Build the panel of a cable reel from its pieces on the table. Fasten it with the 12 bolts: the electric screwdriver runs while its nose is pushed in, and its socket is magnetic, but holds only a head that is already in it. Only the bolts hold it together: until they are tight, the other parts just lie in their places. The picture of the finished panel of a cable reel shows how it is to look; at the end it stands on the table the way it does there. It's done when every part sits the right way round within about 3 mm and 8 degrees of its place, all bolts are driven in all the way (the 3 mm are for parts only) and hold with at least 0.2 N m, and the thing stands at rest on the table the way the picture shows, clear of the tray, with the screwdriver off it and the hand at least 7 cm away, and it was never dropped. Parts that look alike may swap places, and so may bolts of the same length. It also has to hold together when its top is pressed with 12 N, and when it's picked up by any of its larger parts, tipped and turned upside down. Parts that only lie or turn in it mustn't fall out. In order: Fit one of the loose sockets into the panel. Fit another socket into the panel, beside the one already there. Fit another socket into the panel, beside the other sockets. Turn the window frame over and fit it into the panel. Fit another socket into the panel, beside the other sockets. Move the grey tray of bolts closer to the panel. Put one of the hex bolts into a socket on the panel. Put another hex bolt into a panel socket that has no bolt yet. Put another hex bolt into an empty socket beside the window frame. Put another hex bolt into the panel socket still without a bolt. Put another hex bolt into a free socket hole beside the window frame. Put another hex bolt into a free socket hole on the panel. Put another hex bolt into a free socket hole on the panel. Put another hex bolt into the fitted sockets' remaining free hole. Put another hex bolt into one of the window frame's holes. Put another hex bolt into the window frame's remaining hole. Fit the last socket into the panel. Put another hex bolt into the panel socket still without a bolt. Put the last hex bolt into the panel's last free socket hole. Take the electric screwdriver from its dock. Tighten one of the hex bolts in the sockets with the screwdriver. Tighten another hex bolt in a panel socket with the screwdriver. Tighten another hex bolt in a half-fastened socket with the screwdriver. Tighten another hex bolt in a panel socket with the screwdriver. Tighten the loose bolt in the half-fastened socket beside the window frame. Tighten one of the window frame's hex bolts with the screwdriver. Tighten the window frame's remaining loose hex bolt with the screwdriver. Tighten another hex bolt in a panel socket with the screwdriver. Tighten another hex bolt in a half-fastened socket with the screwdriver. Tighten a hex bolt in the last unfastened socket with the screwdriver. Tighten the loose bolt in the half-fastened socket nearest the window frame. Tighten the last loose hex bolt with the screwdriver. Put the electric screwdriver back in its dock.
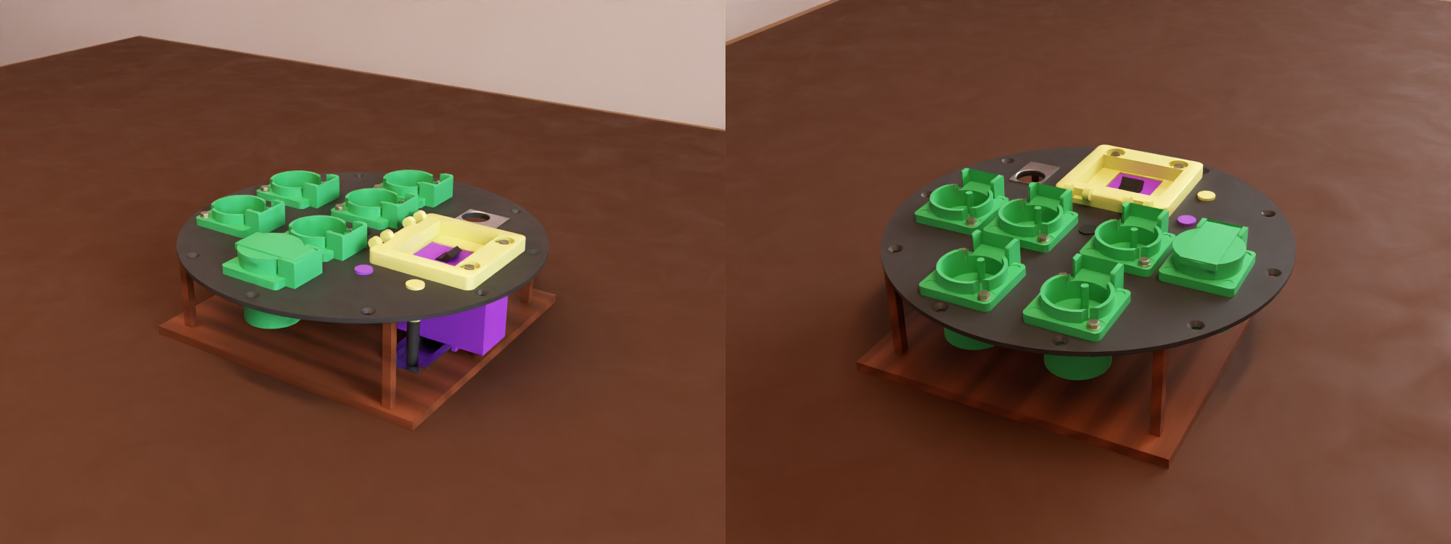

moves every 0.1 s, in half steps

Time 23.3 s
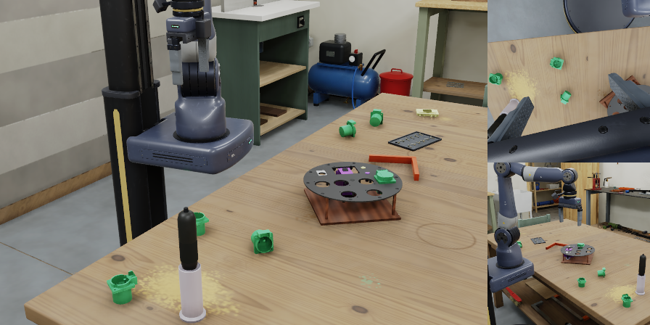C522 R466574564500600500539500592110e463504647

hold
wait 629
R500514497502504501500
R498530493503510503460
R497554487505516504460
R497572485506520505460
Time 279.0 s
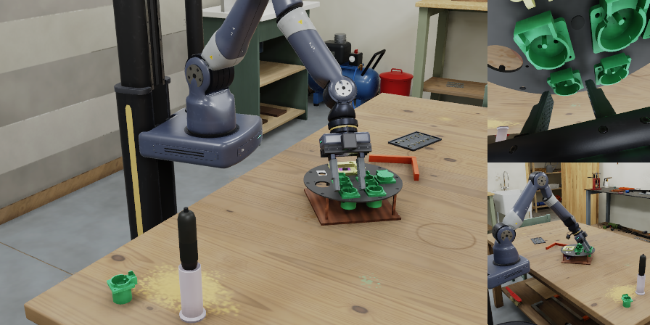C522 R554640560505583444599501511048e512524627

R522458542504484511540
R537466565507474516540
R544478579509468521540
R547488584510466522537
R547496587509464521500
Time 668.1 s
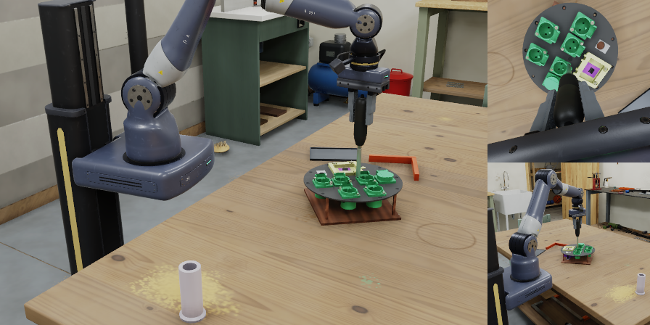C522 R563608583501600500421500562031e485521602

hold
hold
hold
R498514499
hold
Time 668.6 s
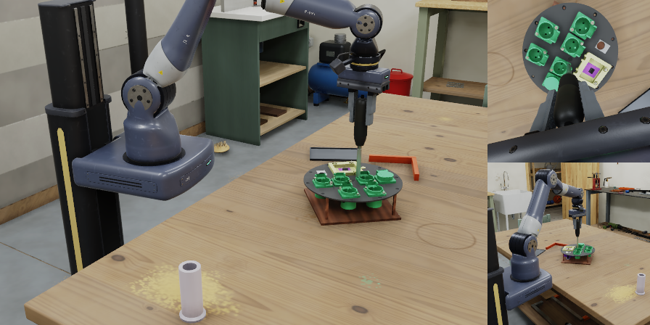C522 R563608583500600500421500562031e485521602

hold
hold
hold
R498514499
hold
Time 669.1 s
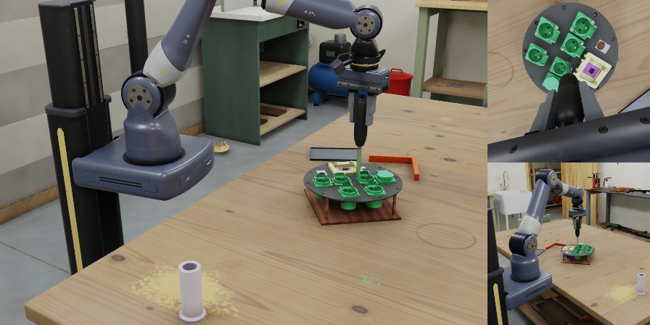C522 R563608583500600501421500562031e486521602

hold
hold
hold
hold
R498514499
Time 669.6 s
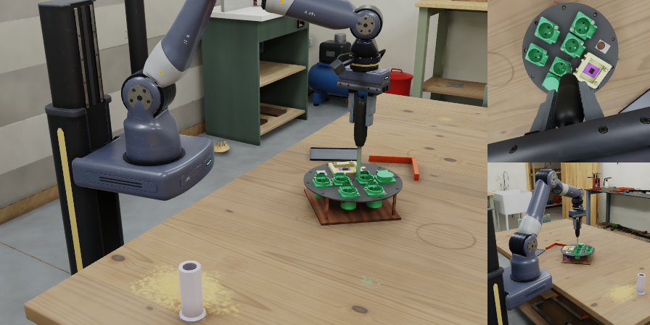C522 R563608583500600501421500562031e486521602

hold
hold
hold
hold
hold
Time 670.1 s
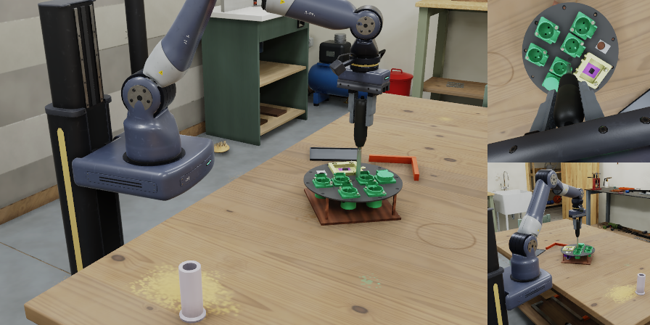C522 R563609583500600501421500561031e486521602

hold
hold
hold
hold
hold
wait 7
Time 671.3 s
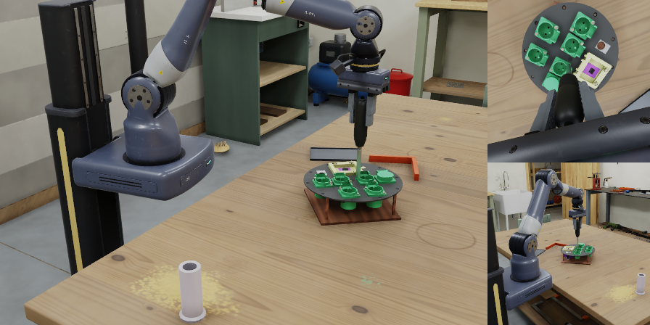C522 R563609583500600501421500562031e486521602

hold
hold
hold
hold
hold
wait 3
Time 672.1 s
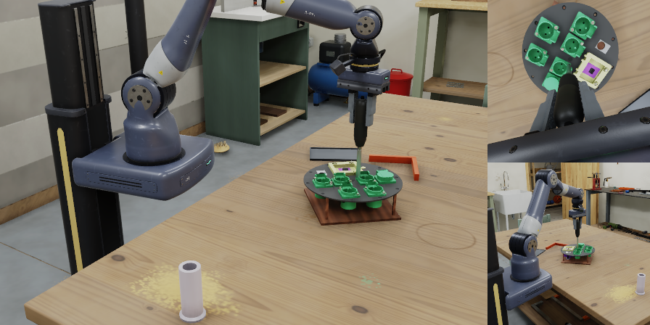C522 R563609583500600501421500562031e486521602

hold
hold
hold
hold
hold
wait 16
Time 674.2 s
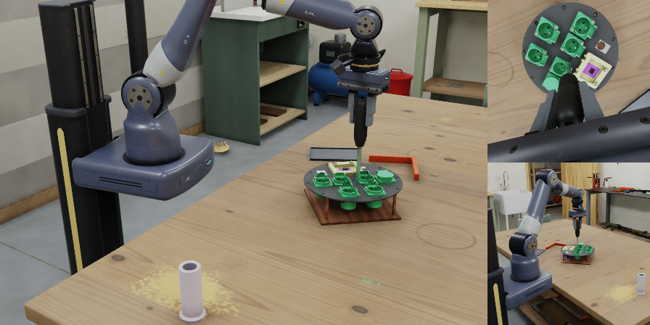C522 R563609583500600501421500562031e486521602

R498506499500494500500
R497498500500490500500
R497492500500492500500
R497488500
R498480499
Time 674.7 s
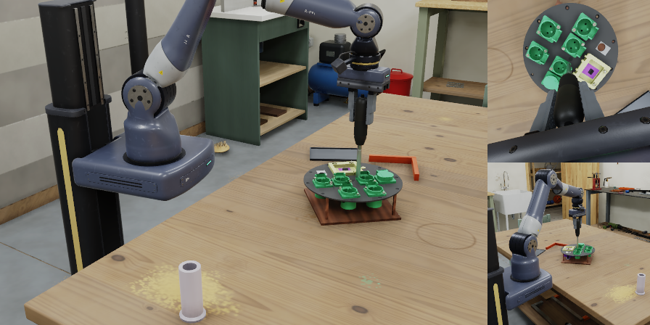C522 R563607583500600501418500557031e485520602

R497468500
R498468506
R497476516500502500500
R497486529
R496494541500502500500
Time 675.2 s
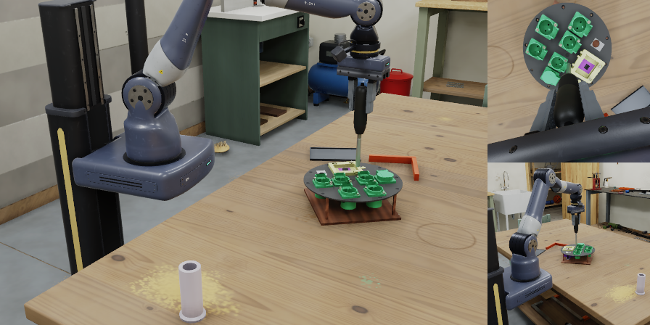C522 R563601587500600501419500558031e483519604

R497496553500504500500
R497498560500504500500
R496498557501504498500
R496498551501504498500
R496502536
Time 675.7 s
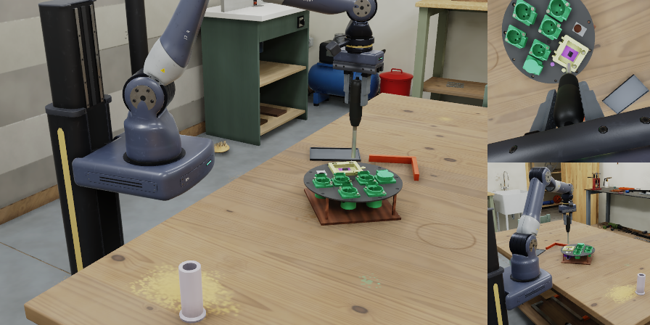C522 R562601601501600501421500561031e482517610

R498510524500502500500
R498512512
R499512504
R498506499
hold
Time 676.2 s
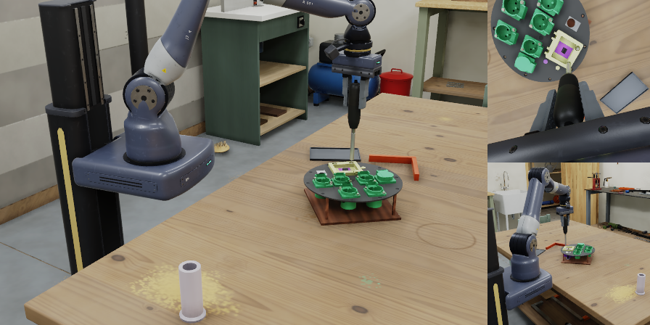C522 R563605605500600500421500562031e483518611

hold
hold
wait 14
R498500499
R498504499
hold
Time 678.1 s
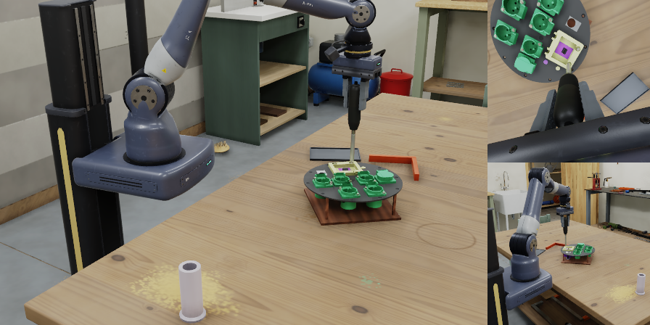C522 R563606605500600500421500562031e483518611

R496500499
R496500499
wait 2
R497500500
hold
R496500502
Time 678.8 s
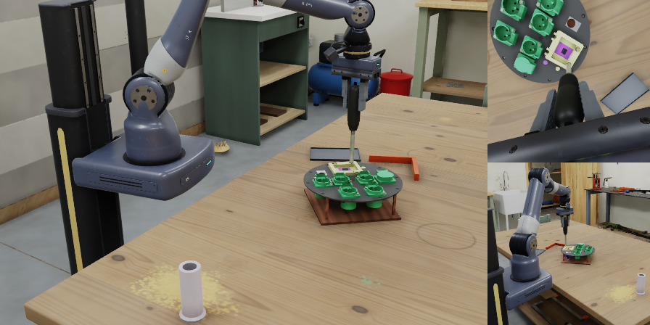C522 R562606605501600500421500562031e483518611

hold
hold
hold
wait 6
R497498500
hold
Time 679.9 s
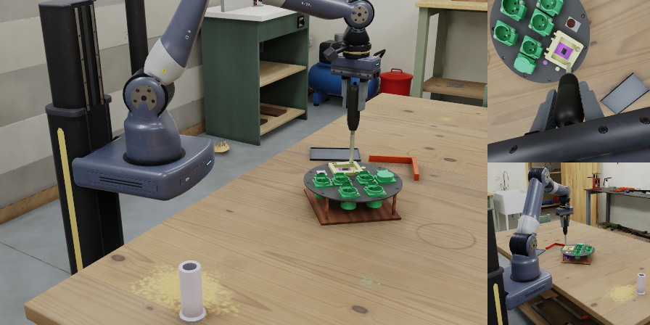C522 R562606605501600500421500562031e482518611

hold
hold
hold
hold
hold
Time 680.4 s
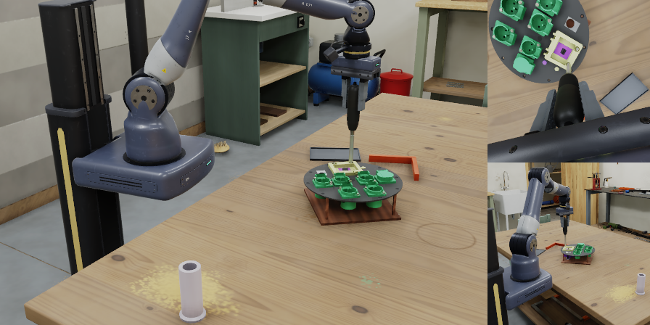C522 R562606605500600501421500562031e483518611

hold
hold
hold
hold
hold
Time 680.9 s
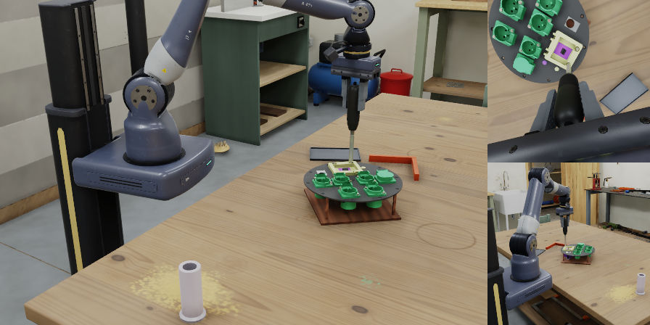C522 R562606605500600501421500562031e483518611

hold
hold
hold
R498496499
hold
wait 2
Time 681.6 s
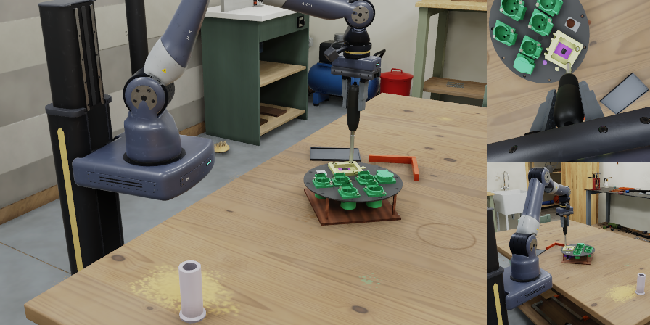C522 R562606605500600500421500562031e483518611

hold
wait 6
R498498499
R498504499
R498510499
R498516499
